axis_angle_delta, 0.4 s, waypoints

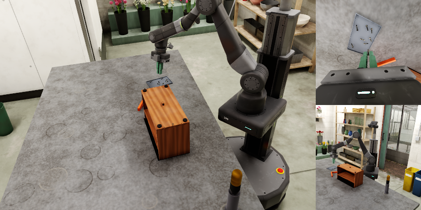R 193 -537 95, 20 1 -98, -8 100 0, 6. Base. Camera 1167 478 867, -55 -60 -59, -69 72 -8

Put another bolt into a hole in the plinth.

position: 9.2 6.1 9.1; rotation: 0.21 -0.91 0.36 28.2; gripper: 0.0
base: 0.0 0.0 0.0
